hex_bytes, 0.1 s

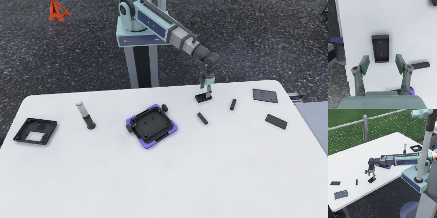R 254 880 814, 3 100 -3, 33 -4 -94, 68. Base. Camera 949, 0 79 61, 100 0 0

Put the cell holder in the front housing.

7FD7F781C8097F07EF49D800800800
